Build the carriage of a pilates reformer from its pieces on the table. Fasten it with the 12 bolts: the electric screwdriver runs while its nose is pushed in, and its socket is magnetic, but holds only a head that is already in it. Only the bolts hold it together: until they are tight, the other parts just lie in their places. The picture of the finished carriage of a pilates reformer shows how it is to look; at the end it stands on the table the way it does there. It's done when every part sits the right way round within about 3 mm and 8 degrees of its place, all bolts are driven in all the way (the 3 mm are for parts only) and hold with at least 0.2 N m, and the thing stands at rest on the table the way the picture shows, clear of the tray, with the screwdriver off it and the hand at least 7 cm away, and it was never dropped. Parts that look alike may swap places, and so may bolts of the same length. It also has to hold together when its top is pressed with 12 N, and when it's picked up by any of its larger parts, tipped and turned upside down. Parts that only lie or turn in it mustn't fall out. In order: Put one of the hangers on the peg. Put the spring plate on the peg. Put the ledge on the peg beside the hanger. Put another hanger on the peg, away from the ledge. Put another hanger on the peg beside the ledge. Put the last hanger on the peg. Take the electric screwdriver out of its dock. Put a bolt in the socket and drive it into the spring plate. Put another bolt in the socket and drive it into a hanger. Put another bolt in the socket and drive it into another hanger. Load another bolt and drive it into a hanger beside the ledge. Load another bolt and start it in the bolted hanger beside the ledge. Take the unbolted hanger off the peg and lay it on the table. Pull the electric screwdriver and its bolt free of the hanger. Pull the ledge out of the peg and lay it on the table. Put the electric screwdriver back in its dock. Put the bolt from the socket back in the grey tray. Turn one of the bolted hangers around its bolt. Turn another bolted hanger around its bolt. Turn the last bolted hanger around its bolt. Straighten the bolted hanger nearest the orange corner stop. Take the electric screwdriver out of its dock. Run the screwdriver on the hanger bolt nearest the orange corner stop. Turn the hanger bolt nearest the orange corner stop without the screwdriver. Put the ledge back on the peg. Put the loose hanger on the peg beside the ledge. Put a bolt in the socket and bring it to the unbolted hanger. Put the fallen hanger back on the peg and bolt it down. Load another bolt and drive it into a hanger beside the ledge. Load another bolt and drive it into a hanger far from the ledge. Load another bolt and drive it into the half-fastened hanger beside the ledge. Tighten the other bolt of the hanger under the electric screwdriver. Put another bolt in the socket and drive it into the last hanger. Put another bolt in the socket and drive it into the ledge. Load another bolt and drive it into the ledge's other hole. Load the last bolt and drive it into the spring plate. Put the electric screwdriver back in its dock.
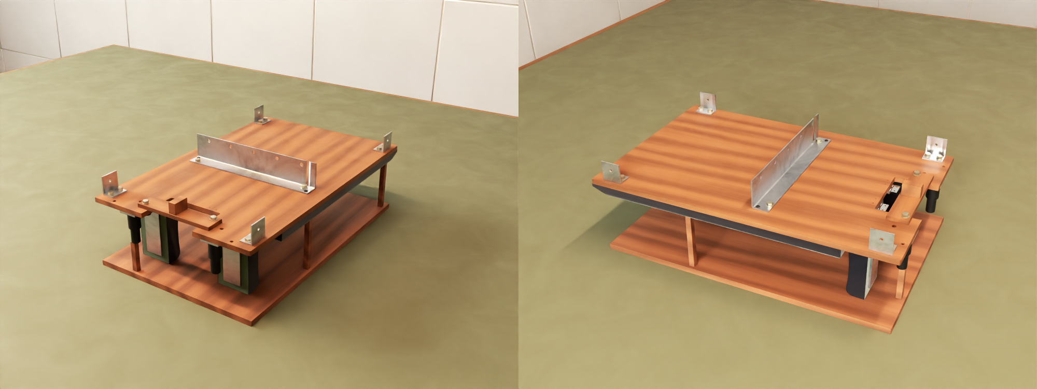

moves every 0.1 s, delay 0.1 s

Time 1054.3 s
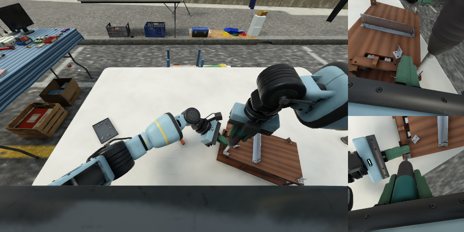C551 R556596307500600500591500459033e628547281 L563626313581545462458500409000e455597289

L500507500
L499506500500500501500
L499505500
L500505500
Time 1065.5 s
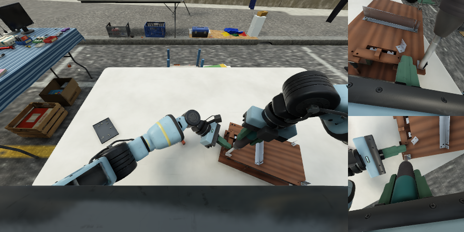C551 R563596304489599505591512459033e638547267 L564629313581544462458500409000e458597288

R508500498504501508500
hold
hold
hold
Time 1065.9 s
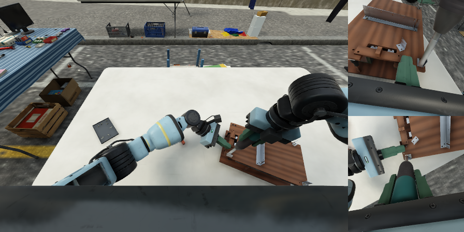C551 R564596304488599506590514459034e639547264 L563630313581544462458500409000e458597288

hold
R502499501503500507500
hold
hold
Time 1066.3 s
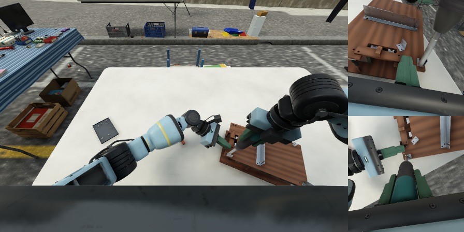C551 R564596304488599506590514460034e639547264 L563630313581544462458500409000e458597288

hold
hold
hold
hold
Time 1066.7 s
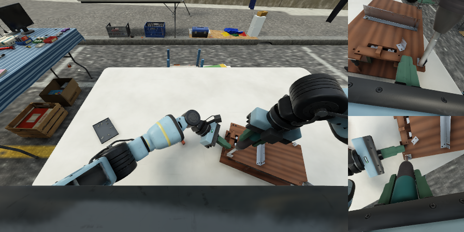C551 R564596304488599506590514460034e639547264 L563630313581544462458500409000e458597288

hold
hold
hold
hold
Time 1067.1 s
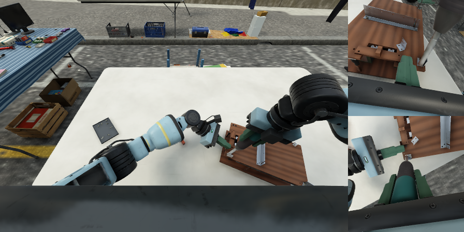C551 R564596304487599506590514460034e639547264 L563630313581544462458500409000e458597288

hold
hold
hold
hold
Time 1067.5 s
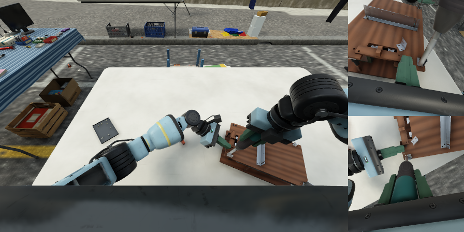C551 R564596304487599507590514460034e639547264 L563630313581544462458500409000e458597288

hold
hold
hold
R502499501 L499513499
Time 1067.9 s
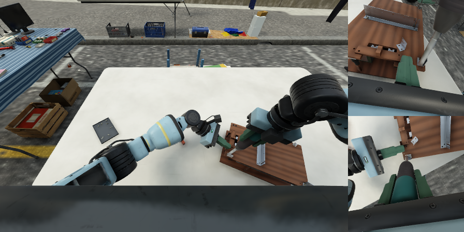C551 R564596304487599506590514460034e639547264 L563630313581544462458500409000e458597288

R504500501504500509500
R505499500504501510500 L499514499
R506499499504501510500
R506499499505500510500 L499514500
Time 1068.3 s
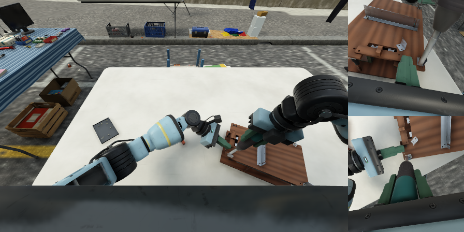C551 R565597303485599507590517460034e641547261 L563630313581544462458500409000e458598288

hold
hold
hold
hold
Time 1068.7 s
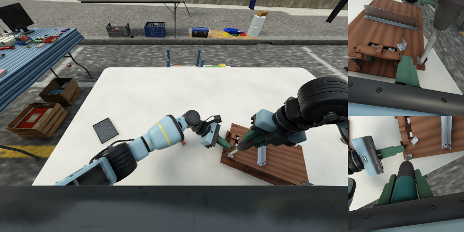C551 R566596303484598508590518460034e642547259 L564630313582544462458500409000e458597288

hold
hold
hold
R503499501504501509500
